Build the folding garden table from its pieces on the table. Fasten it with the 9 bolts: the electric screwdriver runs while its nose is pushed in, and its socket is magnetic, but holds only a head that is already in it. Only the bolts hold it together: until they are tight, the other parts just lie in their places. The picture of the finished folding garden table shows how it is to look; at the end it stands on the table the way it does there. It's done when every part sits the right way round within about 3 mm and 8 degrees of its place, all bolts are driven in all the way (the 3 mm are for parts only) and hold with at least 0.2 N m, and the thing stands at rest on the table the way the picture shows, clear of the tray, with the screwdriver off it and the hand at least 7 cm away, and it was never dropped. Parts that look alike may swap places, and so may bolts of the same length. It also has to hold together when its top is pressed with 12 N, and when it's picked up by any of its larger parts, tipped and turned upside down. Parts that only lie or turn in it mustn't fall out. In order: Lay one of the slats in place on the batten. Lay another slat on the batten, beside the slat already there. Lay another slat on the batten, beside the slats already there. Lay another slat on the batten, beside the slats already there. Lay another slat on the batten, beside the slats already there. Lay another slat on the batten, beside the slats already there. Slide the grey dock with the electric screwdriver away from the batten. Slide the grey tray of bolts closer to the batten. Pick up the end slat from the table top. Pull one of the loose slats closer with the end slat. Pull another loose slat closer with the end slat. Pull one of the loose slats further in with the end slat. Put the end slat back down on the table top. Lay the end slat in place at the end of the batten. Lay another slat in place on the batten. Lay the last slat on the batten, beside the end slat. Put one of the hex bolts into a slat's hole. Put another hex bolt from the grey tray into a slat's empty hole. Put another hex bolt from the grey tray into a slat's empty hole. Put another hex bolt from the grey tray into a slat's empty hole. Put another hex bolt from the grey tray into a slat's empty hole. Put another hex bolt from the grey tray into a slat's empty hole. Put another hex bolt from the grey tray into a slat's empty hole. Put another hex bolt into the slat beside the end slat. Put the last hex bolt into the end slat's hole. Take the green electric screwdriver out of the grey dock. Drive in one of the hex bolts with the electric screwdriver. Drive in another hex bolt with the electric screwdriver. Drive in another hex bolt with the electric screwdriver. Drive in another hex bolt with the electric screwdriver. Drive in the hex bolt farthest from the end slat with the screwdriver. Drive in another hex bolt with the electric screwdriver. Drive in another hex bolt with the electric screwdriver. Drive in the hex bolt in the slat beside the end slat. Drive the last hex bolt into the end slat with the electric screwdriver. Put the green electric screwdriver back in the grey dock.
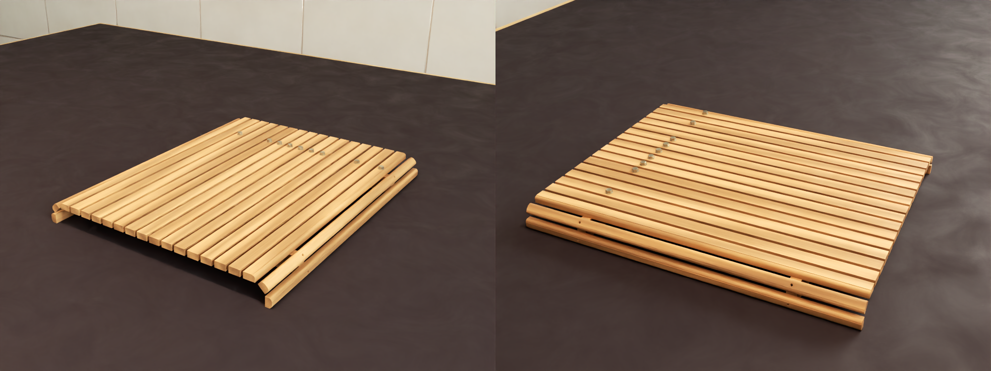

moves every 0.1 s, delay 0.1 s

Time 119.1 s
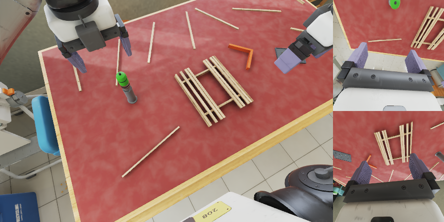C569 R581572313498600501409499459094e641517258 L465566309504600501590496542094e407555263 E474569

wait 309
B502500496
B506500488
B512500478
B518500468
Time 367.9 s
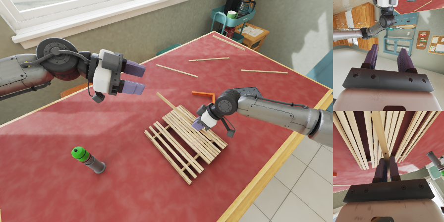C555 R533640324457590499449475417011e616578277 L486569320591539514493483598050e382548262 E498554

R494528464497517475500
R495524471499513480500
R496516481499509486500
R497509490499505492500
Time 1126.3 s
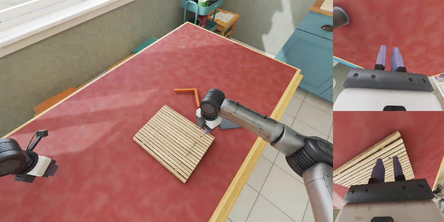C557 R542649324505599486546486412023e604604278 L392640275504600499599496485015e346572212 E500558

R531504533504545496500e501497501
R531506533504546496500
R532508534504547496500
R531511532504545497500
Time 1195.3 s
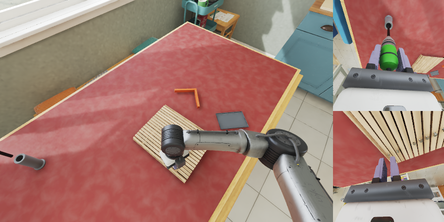C557 R507651284512597481586499550012e584608286 L354596286503600502566496575037e345566207 E500558

R505496503505498506540 L514498504500504500500
R511494506509497510540 L526497508500507500500
R515492510514495515540 L537496511500510500500
R520493516518493520540 L547495513500512500500
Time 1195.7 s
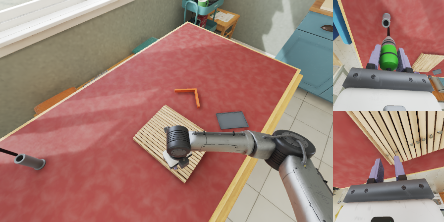C557 R509649285504599488585502552032e589607284 L360596288503600502570496571037e346567210 E500558

R523495521522492523540 L552496513500514500500
R525498525524492524540 L555497513500514499500
R526502526526492524535 L555497512500514499500
R526507521528493523500 L555497512500514500500
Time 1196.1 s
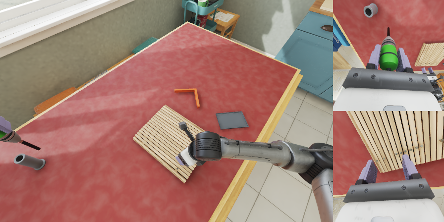C557 R518648293473595516577511563068e612606271 L381595293503600502583496556037e347570222 E500558

R526511512528494522500 L555498512500515500500e514506543
R524513501525494520500 L555499511500515500500
R520513495522496516500 L555499511500514500500e519501543
R513511492516497511500 L556500510500514500500e521496543
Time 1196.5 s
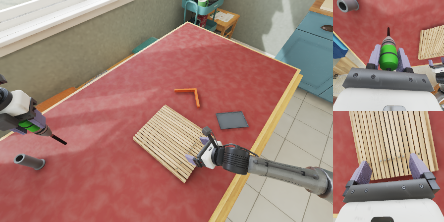C557 R529652299444570544567507574094e630607249 L404594298503600501593497537037e353573240 E500558

R507509492510498507500 L556500508500514500500e523490540
R503505496 L555501506500514500500e526491540
L556501506500514499500e528487538
Re500505499 L556505506500514499500e531492538
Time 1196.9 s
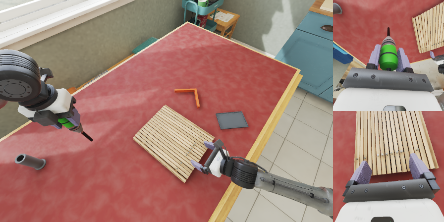C557 R533656296435555553564502577094e634610237 L428595302503600500598497518037e363571258 E500558

L555503505500514499500
R500502499500500500500 L555505504500515500500
L557502504500515500500e542497536
L557506503500514500500e543488532
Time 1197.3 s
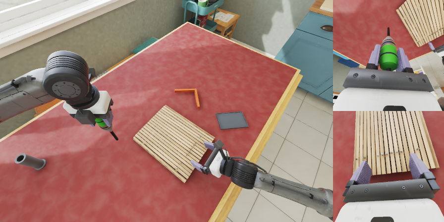C557 R533656296435555553564502577094e634611237 L451597304504600499600496497037e378569274 E500558

Re501501502 L557506502500514500500
R499500500 L556507500500514500500e546495526
L557508499500514499500
L557505500501514499500
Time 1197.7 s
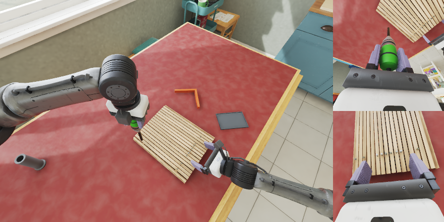C557 R533657296435555553564502577094e634612237 L475600304503600498597497476037e397567287 E500558

L556509499500515500500
L556511497500515500500
L555511496500515499500
L553511495500514499500
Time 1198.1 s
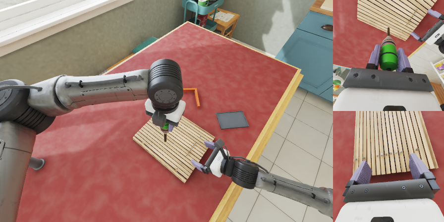C557 R533655296435555553564502577094e634610237 L499602304503600498590497456037e419567295 E500558

L550513495500513500500e548503504
Re499498499 L540516496500510500500
L528518498501507500500
L514520500501504499500
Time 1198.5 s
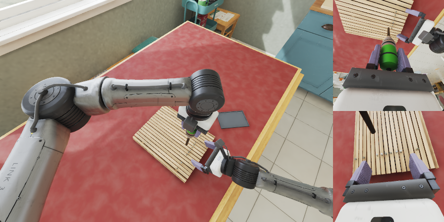C558 R535659298435555553565502576094e635615238 L521612304502600497580496439037e440572300 E500558

L505521500
L500514500
L499509501500500500500
hold
